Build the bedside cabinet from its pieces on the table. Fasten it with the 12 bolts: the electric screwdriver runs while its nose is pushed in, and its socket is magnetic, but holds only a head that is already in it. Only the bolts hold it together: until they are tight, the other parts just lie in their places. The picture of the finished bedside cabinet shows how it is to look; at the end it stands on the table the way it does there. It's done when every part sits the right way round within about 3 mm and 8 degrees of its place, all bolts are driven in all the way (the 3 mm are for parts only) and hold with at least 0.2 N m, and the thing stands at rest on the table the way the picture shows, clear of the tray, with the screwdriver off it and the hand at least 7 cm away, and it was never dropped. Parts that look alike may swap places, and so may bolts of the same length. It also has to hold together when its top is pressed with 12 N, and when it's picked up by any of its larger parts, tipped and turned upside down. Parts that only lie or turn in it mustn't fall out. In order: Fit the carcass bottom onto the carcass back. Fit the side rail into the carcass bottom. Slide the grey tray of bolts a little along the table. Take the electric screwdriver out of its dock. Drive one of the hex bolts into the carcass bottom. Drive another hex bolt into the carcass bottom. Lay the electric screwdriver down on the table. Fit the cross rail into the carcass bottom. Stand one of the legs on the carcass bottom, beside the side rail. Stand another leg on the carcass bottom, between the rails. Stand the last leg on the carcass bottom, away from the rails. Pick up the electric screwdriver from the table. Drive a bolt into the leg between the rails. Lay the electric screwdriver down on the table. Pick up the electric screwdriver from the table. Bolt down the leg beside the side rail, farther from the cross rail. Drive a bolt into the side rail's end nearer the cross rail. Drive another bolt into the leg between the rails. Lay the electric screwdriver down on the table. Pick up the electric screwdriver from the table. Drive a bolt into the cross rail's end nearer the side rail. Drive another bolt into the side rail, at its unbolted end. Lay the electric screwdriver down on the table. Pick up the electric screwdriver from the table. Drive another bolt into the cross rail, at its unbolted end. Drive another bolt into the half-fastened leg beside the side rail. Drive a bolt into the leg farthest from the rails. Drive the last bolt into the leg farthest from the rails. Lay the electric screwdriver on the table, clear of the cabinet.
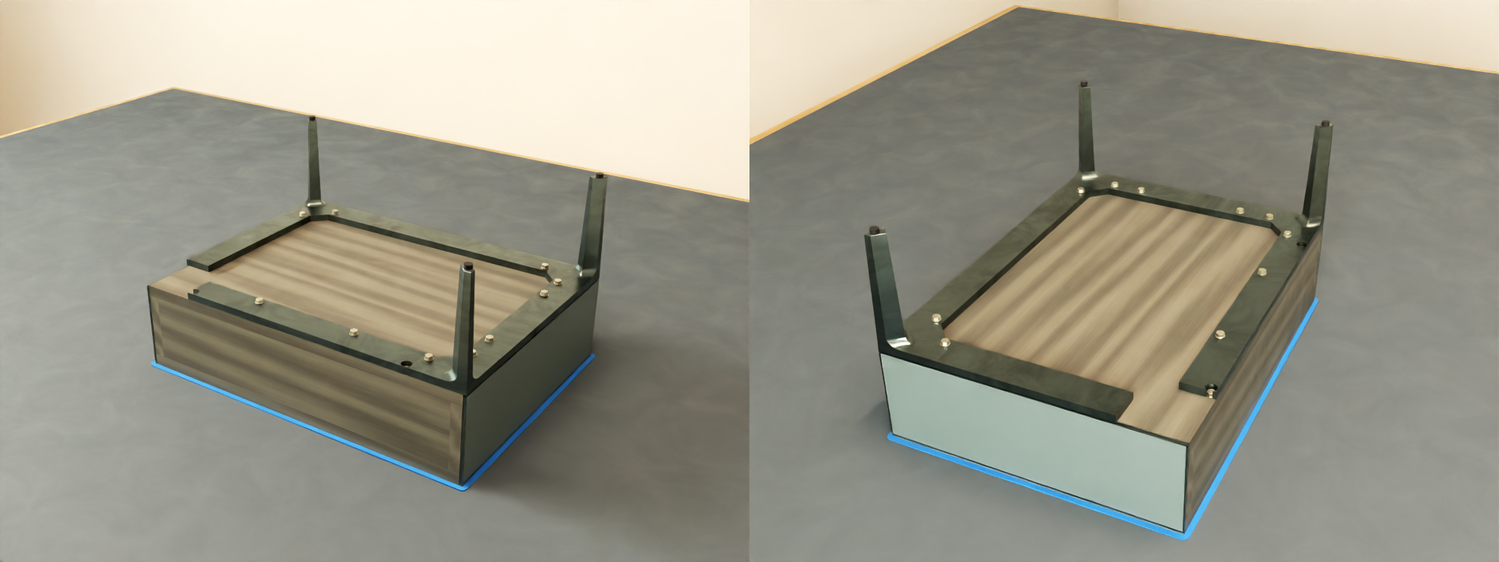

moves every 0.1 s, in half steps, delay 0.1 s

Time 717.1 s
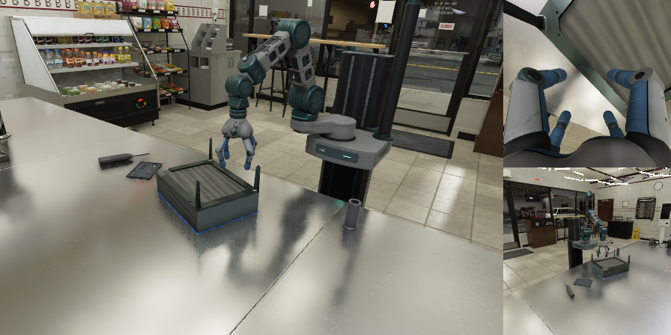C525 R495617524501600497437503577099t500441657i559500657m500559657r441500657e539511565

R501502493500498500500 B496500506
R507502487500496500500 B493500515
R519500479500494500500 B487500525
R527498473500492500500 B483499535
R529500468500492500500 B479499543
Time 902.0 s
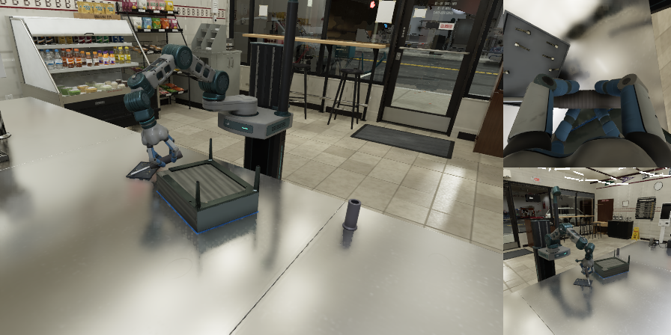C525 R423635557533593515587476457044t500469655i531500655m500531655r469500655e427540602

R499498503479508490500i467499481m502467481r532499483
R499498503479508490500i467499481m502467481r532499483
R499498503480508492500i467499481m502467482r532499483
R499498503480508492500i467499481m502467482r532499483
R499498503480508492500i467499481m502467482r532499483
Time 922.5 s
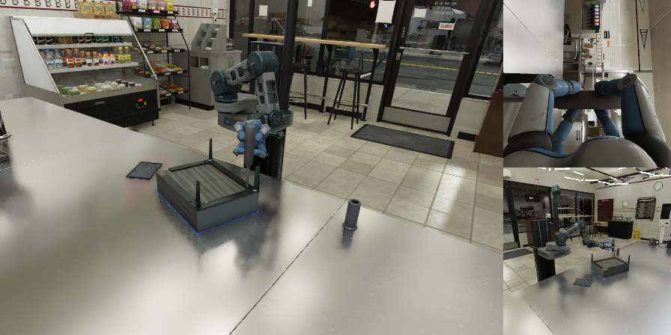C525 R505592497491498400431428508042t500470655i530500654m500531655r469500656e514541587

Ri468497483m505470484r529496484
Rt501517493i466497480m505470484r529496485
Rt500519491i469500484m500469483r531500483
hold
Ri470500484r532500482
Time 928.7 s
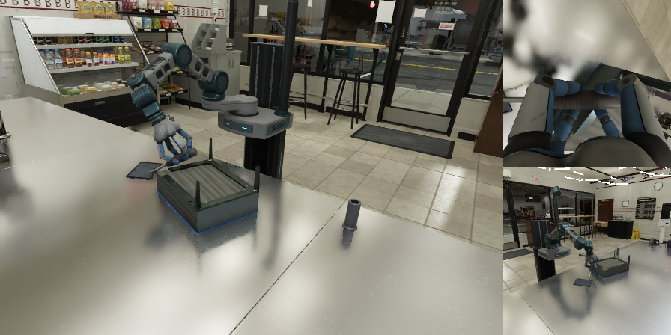C525 R441626545551586494552464423041t500470655i530500655m500530655r470500655e426538604

Ri470499484m498470484r532499482
Ri470499484m498470484r532499482
Ri470499484m498470484r532499482
Ri470499484m498470484r532499482
Ri470499484m498470484r532499482
Ri470499484m498470484r532499482
Ri470499484m498470484r532499482
Ri470499484m498470484r532499482
Ri470499484m498470484r532499482
Ri470499484m498470484r532499482
Ri470499484m498470484r532499482
Ri470499484m498470484r532499482
Ri470499484m498470484r532499482
R499502503502500504500i470499484m498470484r532499482
R495514507501496511500i470499484m498470484r532499482
R493522508500494513500i470499484m498470484r532499482
R493520504i470498484m498470484r532499482
R497512499i470498484m498470484r532498482
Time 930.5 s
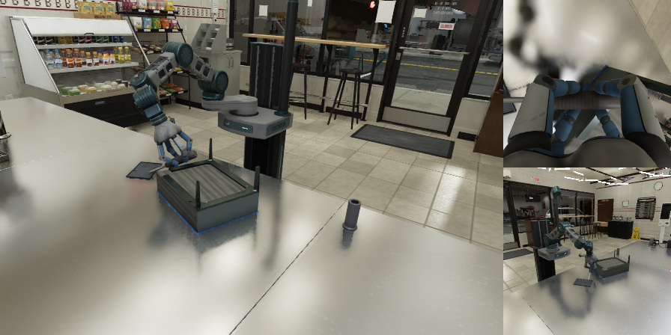C525 R440630547546588496556467424041t500470655i530500655m500530655r470500655e428538605

R499504498i470498484m498470484r532498482
Rt500518492i470498484m498470484r532498482
Ri470498484m498470484r532498482
Ri470498484m498470484r532498482
Ri470498484m498470484r532498482
Ri470498484m498470484r532498482
Ri470498484m498470484r532498482
Ri470498484m498470484r532498482
Ri470498484m498470484r532498482
Ri470498484m498470484r532498482
Ri470498484m498470484r532498482
Ri470498484m498470484r532498482
R500500500501502502500i470498484m498470484r532498482
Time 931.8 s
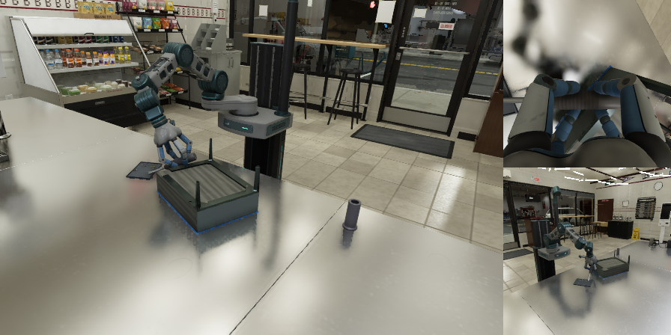C525 R439631546545589496557468424041t500470655i530500655m500530655r470500655e428538604

R502504504501502506500i470498484m498470484r532498482
R503506505502502508500i470498484m498470484r532498482e510496511
R500506504500500509500i470498484m498470484r532498482
R496506502499500507500i470498484m498470484r532498482
R496502500i470498484m498470484r532498482
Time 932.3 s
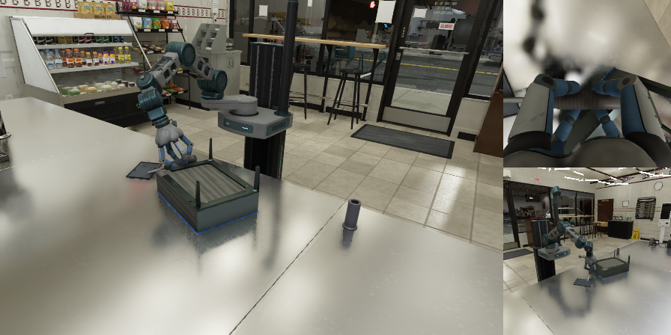C525 R439633547540592496558472423041t500470655i530500655m500530655r470500655e430537606

R495498498501500502500i470498484m498470484r532498482
R494498496i470498484m498470484r532498482
R496500496i470498484m498470484r532498482
R495502498500500504500i470498484m498470484r532498482
R493506499501500506500i470498484m498470484r532498482
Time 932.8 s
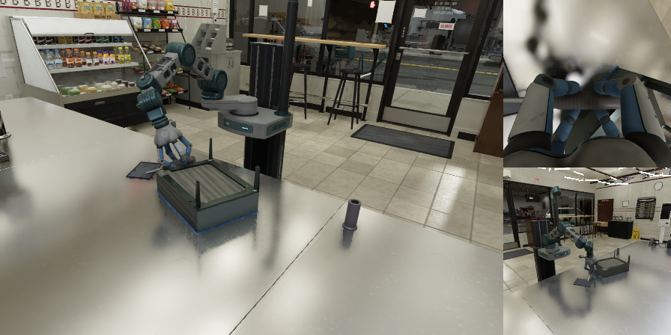C525 R438634546539592497558473423041t500470655i530500655m500530655r470500655e430538605

R495504498501500506500i470498484m498470484r532498482
R496502497500502504500i470498484m498470484r532498482
R499500498i470498484m498470484r532498482
Ri470498484m498470484r532498481
Ri470498484m498470484r532498481
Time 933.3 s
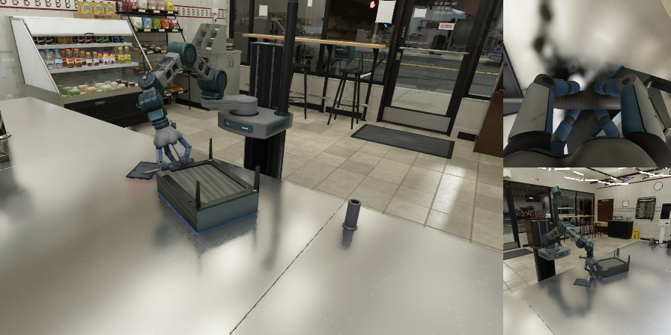C525 R437635546535594497558475423041t500470655i530500655m500530655r470500655e431538605

Ri470498484m498470484r532498482
Ri470498484m498470484r532498482
Ri470498484m498470484r532498482
Ri470498484m498470484r532498482
Ri470498484m498470484r532498482
Ri470498484m498470484r532498482
Ri470498484m498470484r532498482
Ri470498484m498470485r532498482
R498498501i470498484m498470485r532498482
R492500502501500502500i470498484m498470485r532498482
R488500504i470498484m498470484r532498482
R488500504499498503500i470498484m498470484r532498482
R488500504i470497484m498470484r532498482
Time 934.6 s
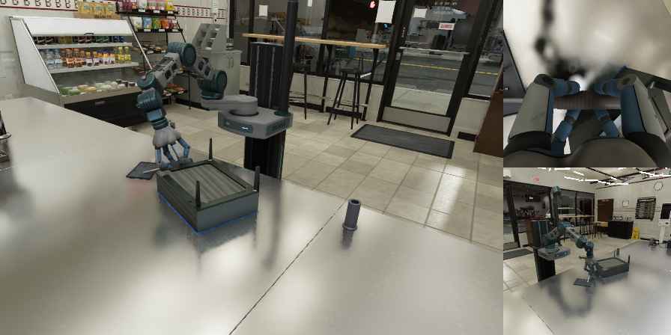C525 R435636546534594497559476423041t500470655i530500655m500530655r470500655e430538606

R489500501501500502500i470497484m498470484r532498482
R489498501i470497484m498470484r532497482
Ri470497484m498470485r532497482
R498498501i470497484m498470485r532497482
Ri470497484m498470485r532497482
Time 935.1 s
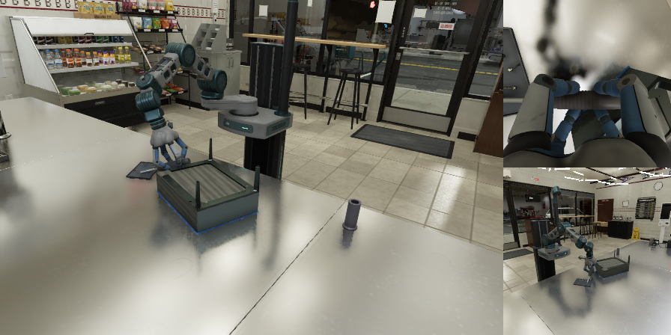C525 R433636547534594497559477423041t500470655i530500655m500530655r470500655e430538606

Ri470497484m498470484r532497482
Ri470497484m498470484r532497482
Ri470497484m498470484r532497482
Ri470497484m498470485r532497482
Ri470497484m498470485r532497482
Ri470497484m498470484r532497482
Ri470497484m498470484r532497482
Ri470497484m498470484r532497482
R498498501i470497484m498471485r532497482
R492496502i470497484m498471485r532497482
R487496502i470497484m498471485r532497482
R487498502i470497484m498471485r532497482
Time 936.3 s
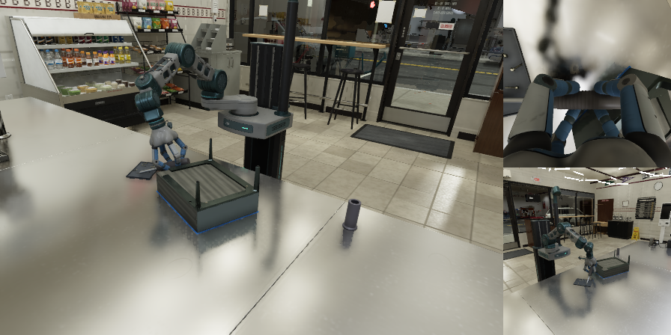C525 R432635547534594497559477423041t500470655i530500655m500530655r470500655e429538606

R489500501i470497484m498471485r532497482
R489500501i470497484m498471485r532497482
R489498501i470497484m498471485r532497482
R494498501i470497484m498471485r532497482
Ri470497484m498471485r532497482
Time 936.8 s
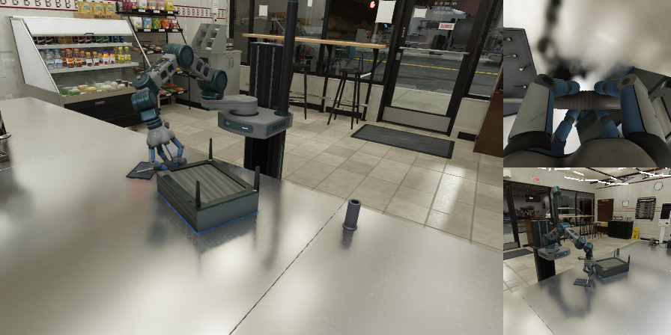C525 R429636547533594497559477423041t500470655i530500655m500530655r470500655e428539606

Ri470497484m498471485r532497482
Ri470497484m498471485r532497482
Ri470497484m498471485r532497482
Ri470497484m498471485r532497482
Ri470497484m498471485r532497482
Ri470497484m498471485r532497482
Ri470497484m498471485r532497482
Ri470497484m498471485r532497482
Ri470497484m498471485r532497482
R496498502i470497484m498471485r532497482
R490500503i470497484m498471485r532497482
R487498504499500498500i470497484m498471485r532497482
R488494504498500496500i470497484m498471485r532497482
R492494502500500496500i470497484m498471485r532497482
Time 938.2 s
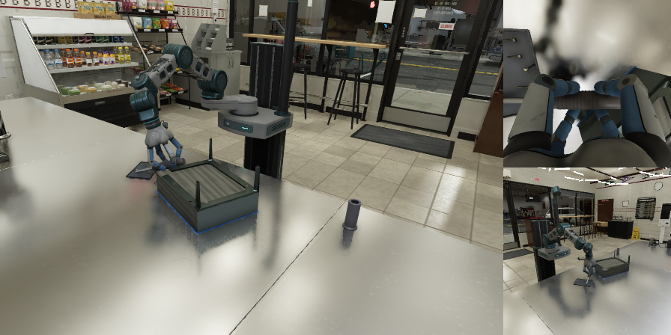C525 R427636548534594497559476423041t500470655i530500655m500530655r470500655e426540607

R496496500i470497484m498471485r532497482
Ri470497484m498471485r532497482
Ri470497484m498471485r532497482
Ri470497484m498471485r532497482
Ri470497484m498471485r532497482
Ri470497484m498471485r532497482
Ri470497484m498471485r532497482
Ri470497484m498471485r532497482
Ri470497484m498471485r532497482
Ri470497484m498471485r532497482
Ri470497484m498471485r532497482
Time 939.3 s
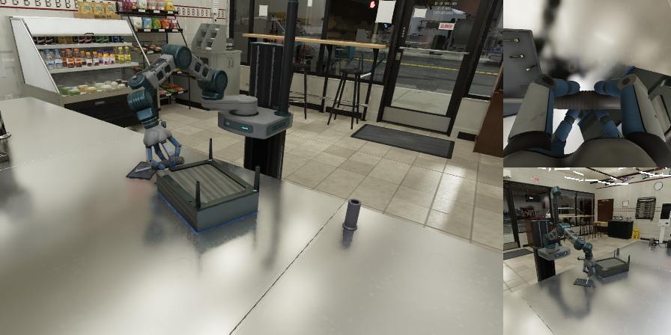C525 R427635548536593497559475423041t500470655i530500655m500530655r470500655e426540606

Ri470497484m498471485r532497482
Ri470497484m498471485r532497482
Ri470497484m498471485r532497482
Ri470497484m498471485r532497482
R501500502i470497484m498471485r532497482
R500498500506498499500i470497484m498471485r532497482
R500496500513496498500i470497484m498471485r532497482
R500498496514494497500i470496484m497471485r532497482
R501498497515494499500i470496484m497471485r532497482
R501498497515494499500i470496484m497471485r532497482
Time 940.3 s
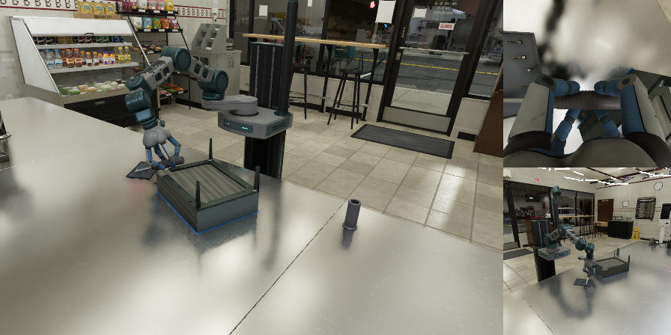C525 R427635548537593505560480423041t500470655i530500655m500530655r470500655e425543602

R502498499515494499500i470496484m497471485r532496482
R500498500511496499500i470496484m497471485r532496482
Ri470496484m497471485r532496482
Ri470496484m497471485r532496482
Ri470496484m497471485r532496482
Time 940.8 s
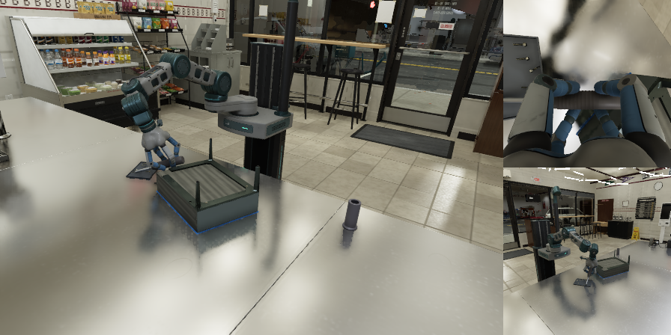C525 R427635548537591516563487423041t500470655i530500655m500530655r470500655e426548595

Ri470496484m497471485r532496482
Ri470496484m497471485r532496482
Ri470496484m497471485r532496482
Ri470496484m497471485r532496482
Ri470496484m497471485r532496482
Ri470496484m497471485r532496482
Ri470496484m497471485r532496482
Ri470496484m497471485r532496482
R500498500496500502500i470496484m497471485r532496482
R499498503488502504500i470496484m497471485r532496482
R498496505483506502500i470496484m497471485r532496482
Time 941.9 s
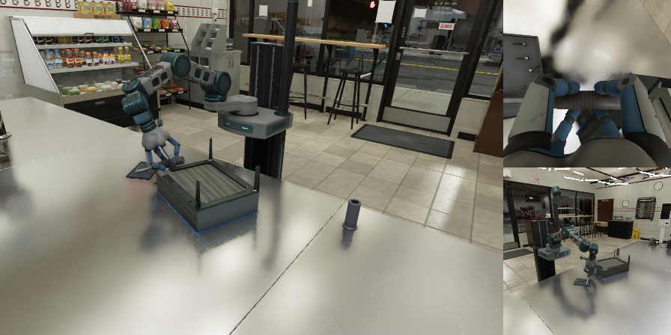C525 R427635548537592514563486424041t500470655i530500655m500530655r470500655e426547595

R498494505480508501500i470496484m497471485r532496482
R498496501479508502500i470496484m497471485r532496482
R499498503479506502500i470496484m497471485r532496482
R499498503483506502500i470496484m497471485r532496482
Ri470496484m497471485r532496482
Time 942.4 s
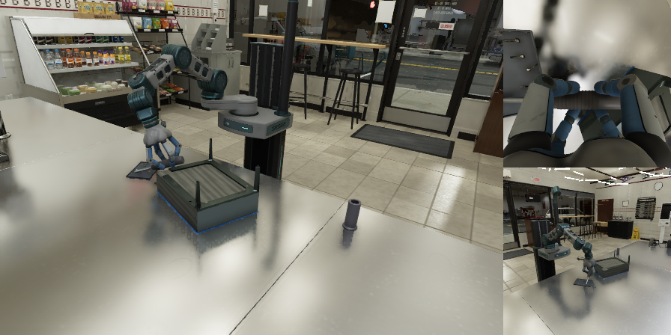C525 R427635548536593495559473424041t500470655i530500655m500530655r470500655e425541607

Ri470496484m497472485r532496482
Ri470496484m497472485r532496482
Ri470496484m497472485r532496482
Ri470496484m497472485r532496482
Ri470496484m497472485r532496482
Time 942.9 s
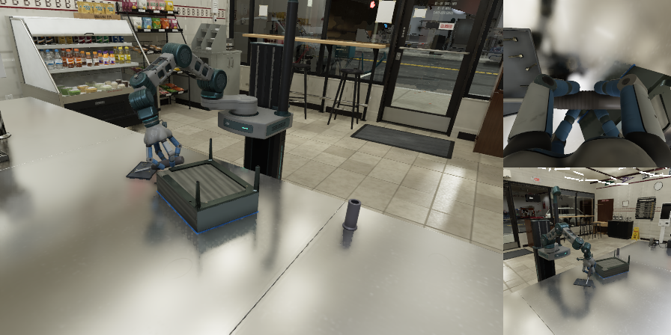C525 R427635548535593492558472423041t500470655i530500655m500530655r470500655e426539609

Ri470496484m497472485r532496482
Ri470496484m497472485r532496482
Ri470496484m497472485r532496482
Ri470496484m497472485r532496482
Ri470496484m497472485r532496482
Ri470496484m497472485r532496482
R499498503500498500500i470496484m497472485r532496482
R500498504498498501500i470496484m497472485r532496482
R499498503492500502500i470496484m497472485r532496482
R499496503485504501500i470496484m497472485r532496482
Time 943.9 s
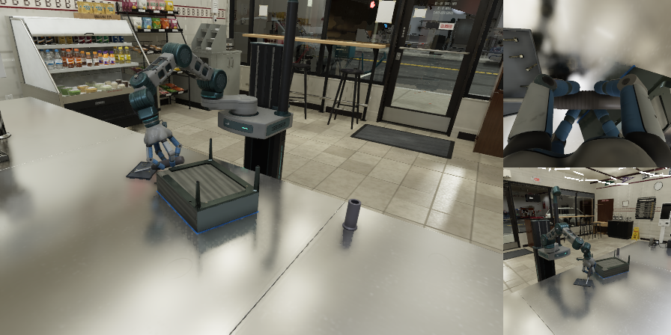C525 R427635548535593492559471424041t500470655i530500655m500530655r470500655e426539610

R499496503480508501500i470496484m497472485r532496482e499488538
R499498503480508501500i470496484m497472485r532496482
R499498503479508502500i470496484m497472485r532496482
R501498502480506501500i470496484m497472485r532496482
R501496502487504502500i470496484m497472485r532496482
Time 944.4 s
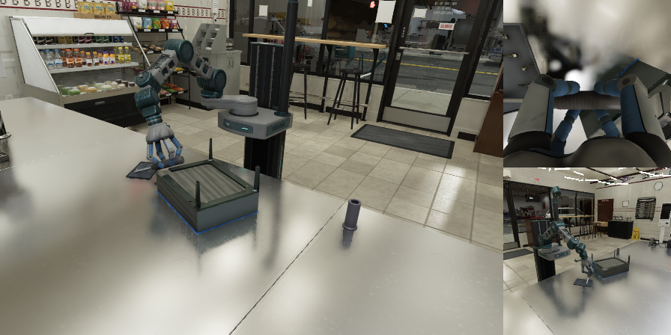C525 R426635548533590472554458427041t500470655i530500655m500530655r470500655e426535620

Ri470496483m497472485r532496482
R500498500i470496484m497472485r532496482
Ri470496484m497472486r532496482
Ri470496484m497472485r532496482
Ri470496484m497472485r532496482
Ri470496484m497472485r532496482
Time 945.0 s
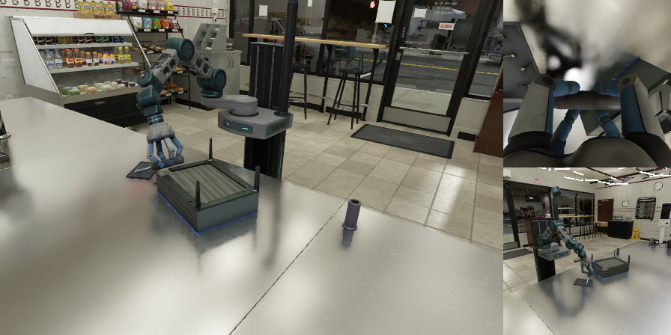C525 R426635548532590470554456428041t500470655i530500655m500530655r470500655e426535621

Ri470496484m497472486r532496482
Ri470496484m497472486r532496482
Ri470496484m497472486r532496482
Ri470496484m497472486r532496482
Ri470496484m497472486r532496482
R501496502i470495484m497472486r532496482
R504494504500498500500i470495484m497472486r532496482
R507492505i470495484m497472486r532496482
R509488504i470495484m497472486r532496482
R513484503499500503500i470495484m497472486r532496482
R517482503500500504500i470495484m497472486r532495482
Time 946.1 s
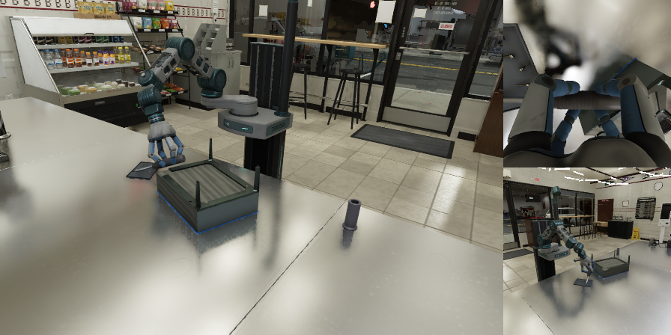C525 R428633549532590470554456428041t500470655i530500655m500530655r470500655e428533622

R519484502i470495484m497472486r532495482
R520488504502500504500i470495484m497472486r532495482
R517490503500500504500i470495484m497472486r532495482
R514492502i470495484m497472486r532495482
R509496500i470495484m497472486r532495482
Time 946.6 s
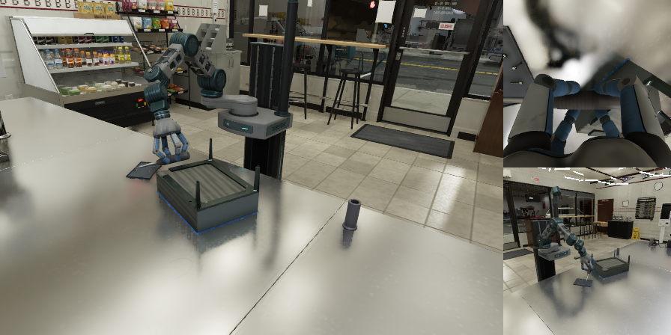C525 R432630550529591470556458428041t500470655i530500655m500530655r470500655e431529623

R503498501501500502500i470495484m497472486r532495482
Ri471495484m497472486r532495482
Ri471495484m497473486r532495482
Ri471495484m497473486r532495482
Ri471495484m497473486r532495482
Ri471495484m497473486r532495482
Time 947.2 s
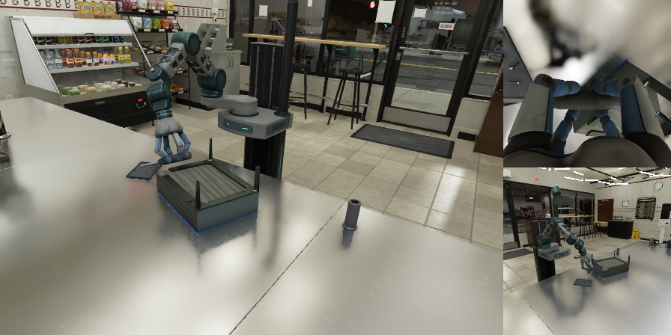C525 R434630550529591470556459428041t500470655i530500655m500530655r470500655e432529623

Ri471495484m497473486r532495482
Ri471495484m497473486r532495482
Ri471495484m497473486r532495482
Ri471495484m497473486r532495482
Ri471495484m497473486r532495482
Ri471495484m497473486r532495482
Ri471495484m497473486r532495482
R500498500502500499500i471495484m497473486r532495482
R499498498506498499500i471495484m497473486r532495482
R500498496513496500500i471495484m497473486r532495482
R501498493521496501500i471495484m497473486r532495482
R500498491524496499500i471495484m497473486r532495482
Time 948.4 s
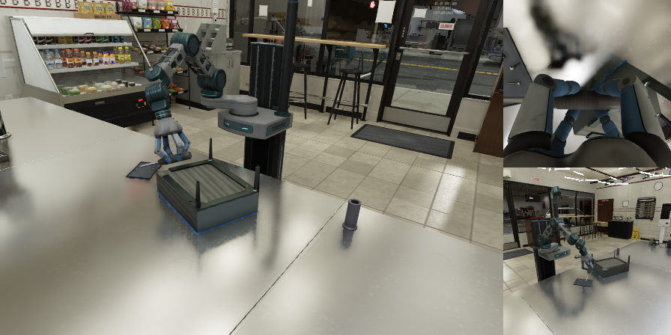C525 R434630549530593477557463426041t500470655i530500655m500530655r470500655e432530619

R500498491526496498500i471495484m497473486r532495482
R501498493522496500500i471495484m497473486r532495482
R502498495516496501500i471495484m497473486r532495482
R502498499509498500500i471495484m497473486r532495482
Ri471495484m497473486r532495482
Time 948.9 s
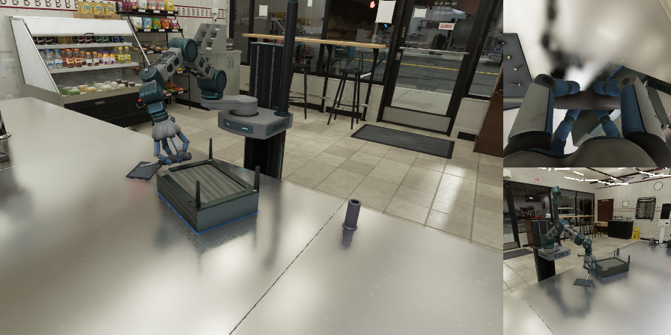C525 R434630548531595496559477423041t500470655i530500655m500530655r470500655e432535609

Ri471495484m497473486r531495482
Ri471495484m497473486r531495482
Ri471495484m497473486r531495482
Ri471495484m497473486r532495482
Ri471495484m497473486r532495482
Ri471495484m497473486r531495482
Ri471495484m497473486r531495482
Ri471495484m497473486r531495482
Ri471495484m497473486r532495482
Ri471495484m497473486r532495482
Ri471495484m497473486r531495482
Ri471495484m497473486r531495482
Ri471495484m497473486r531495482
Ri471495484m497473486r532495482
Ri471495484m497473486r532495482
Ri471495484m497473486r531495482
Ri471495484m497473486r531495482
Ri471495484m497473486r531495482
Ri471495484m497473486r532495482
Ri471495484m497473486r532495482
Ri471495484m497473486r531495482
Ri471495484m497473486r531495482
Ri471494484m497473486r531495482
Ri471494484m497473486r532495482
Ri471494484m497473486r532495482
Ri471494484m497473486r531495482
Ri471494484m497473486r531495482
Ri471494484m497473486r531495482
Ri471494484m497474486r532494482
Ri471494484m497474486r532494482
Ri471494484m497474486r531494482
Ri471494484m497474487r531494482
Ri471494484m497474487r532494482
Ri471494484m497474487r532494482
Ri471494484m497474487r531494482
Ri471494484m497474487r531494482
Ri471494484m497474487r532494482
Ri471494484m497474487r532494482
Ri471494484m497474487r531494482
Ri471494484m497474487r531494482
Ri471494484m496474487r532494482
Ri471494484m496474487r532494482
Ri471494484m496474487r531494482
Ri471494484m496474487r531494482
Ri471494484m496474487r532494482
Ri471494484m496474487r532494482
Ri471494484m496474487r531494482
Ri471494484m496474487r531494482
Ri471494484m496474487r532494482
Ri471494484m496474487r532494482
Ri471494484m496474487r531494482
Ri471494484m496474487r531494482
Ri471494484m496474487r532494482
Ri471494484m496474487r532494482
Ri471494484m496474487r531494482
Ri471494484m496474487r531494482
Ri471494484m496474487r532494482
Ri471494484m496474487r532494482
Ri471494484m496474487r531494482
Ri471494484m496474487r531494482
R500500500i471494484m496474487r532494482
R501504502i471494484m496474487r532494482
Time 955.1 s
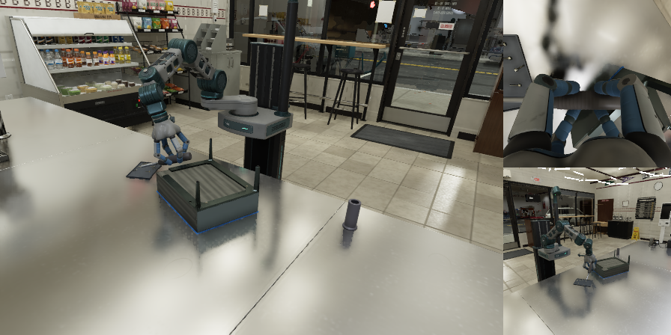C525 R434630548531595497559478423041t500470655i530500655m500530655r470500655e432535609

R504506507i471494484m496474487r531494482
R505506511i471494484m496474487r531494482
R504504509i471494484m496474487r532494482
R502502504i471494484m496474487r532494482
R501500502i471494484m496474487r531494482
